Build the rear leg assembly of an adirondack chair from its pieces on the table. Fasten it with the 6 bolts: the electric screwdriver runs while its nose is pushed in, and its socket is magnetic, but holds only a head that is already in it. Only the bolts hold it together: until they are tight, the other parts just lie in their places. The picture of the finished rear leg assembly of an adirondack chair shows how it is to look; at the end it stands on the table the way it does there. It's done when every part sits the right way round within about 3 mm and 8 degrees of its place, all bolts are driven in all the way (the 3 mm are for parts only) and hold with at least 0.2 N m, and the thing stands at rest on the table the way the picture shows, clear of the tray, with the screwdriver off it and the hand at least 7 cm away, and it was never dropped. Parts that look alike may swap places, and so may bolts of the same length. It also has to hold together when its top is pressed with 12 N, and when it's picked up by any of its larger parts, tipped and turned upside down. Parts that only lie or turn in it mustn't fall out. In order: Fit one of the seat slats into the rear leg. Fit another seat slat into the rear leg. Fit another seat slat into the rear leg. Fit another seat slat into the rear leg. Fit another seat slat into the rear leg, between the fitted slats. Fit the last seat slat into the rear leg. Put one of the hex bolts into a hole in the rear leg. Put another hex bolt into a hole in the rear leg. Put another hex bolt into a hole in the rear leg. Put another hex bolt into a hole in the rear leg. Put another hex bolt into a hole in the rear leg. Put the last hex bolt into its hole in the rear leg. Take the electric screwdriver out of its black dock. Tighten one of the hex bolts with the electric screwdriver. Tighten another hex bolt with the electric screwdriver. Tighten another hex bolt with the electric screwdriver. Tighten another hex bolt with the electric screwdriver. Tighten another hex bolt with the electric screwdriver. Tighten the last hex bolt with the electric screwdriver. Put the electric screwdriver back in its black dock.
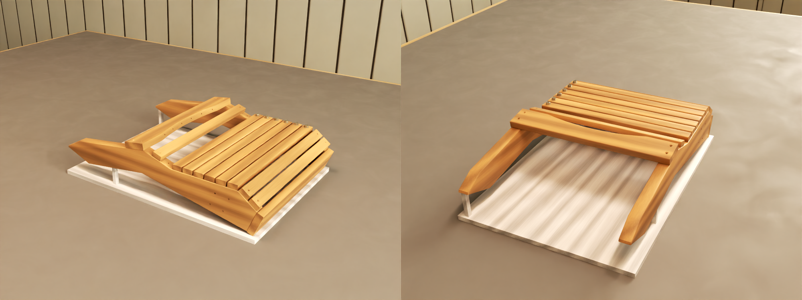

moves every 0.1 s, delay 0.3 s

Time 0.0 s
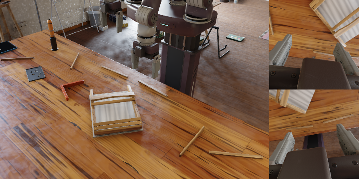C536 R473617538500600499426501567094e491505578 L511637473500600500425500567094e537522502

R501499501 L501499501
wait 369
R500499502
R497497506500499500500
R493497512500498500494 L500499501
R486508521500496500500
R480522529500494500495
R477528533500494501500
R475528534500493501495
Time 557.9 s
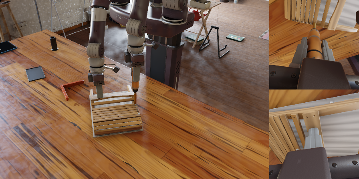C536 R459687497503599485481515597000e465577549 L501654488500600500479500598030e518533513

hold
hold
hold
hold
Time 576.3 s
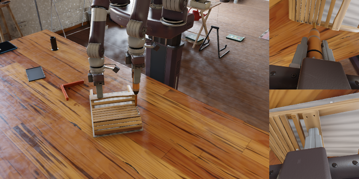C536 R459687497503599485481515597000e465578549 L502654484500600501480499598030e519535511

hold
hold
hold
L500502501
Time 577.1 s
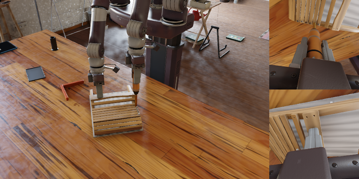C536 R459687497503599485481515597000e465578549 L502654484500600500480499598030e519535511

hold
hold
hold
hold
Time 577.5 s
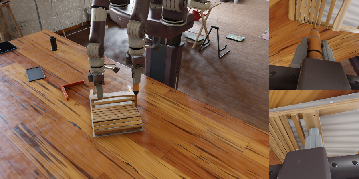C536 R459687497503599485481515597000e465578549 L502654484500600500479500598030e519535511

hold
hold
hold
hold
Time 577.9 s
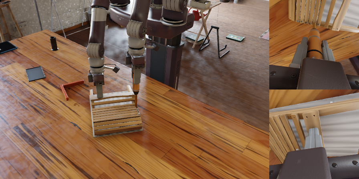C536 R459687497503599485481515597000e465578549 L502654484500600501480499598030e519535511

hold
hold
hold
hold
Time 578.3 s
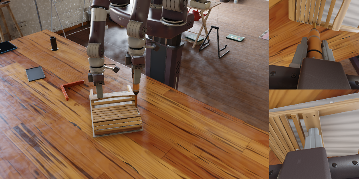C536 R459687497503599485481515597000e465578549 L502654484500600501480499598030e519535511

hold
hold
hold
hold
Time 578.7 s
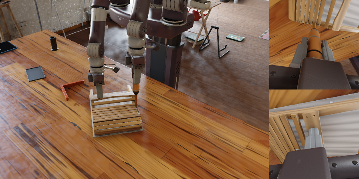C536 R459687497503599485481515597000e465578549 L502654484500600501480499598030e519535511

hold
hold
hold
hold
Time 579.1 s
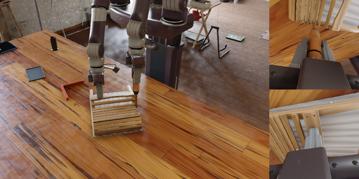C536 R459687497503599485481515597000e465578549 L502654484500600501480499598030e519535511

hold
hold
hold
hold
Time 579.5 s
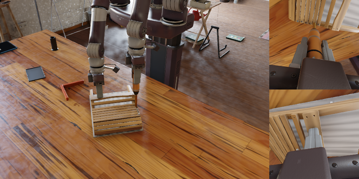C536 R459687497503599485481515597000e465578549 L502654484500600501480499598030e519535511

hold
hold
hold
hold
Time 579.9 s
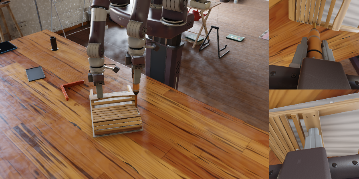C536 R459687497503599485481515597000e465578549 L502654484500600501480499598030e519535511

hold
hold
hold
hold
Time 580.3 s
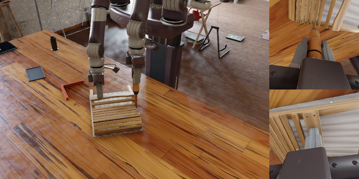C536 R459687497503599485481515597000e465578549 L502654484500600501480499598030e519535511

hold
hold
hold
hold
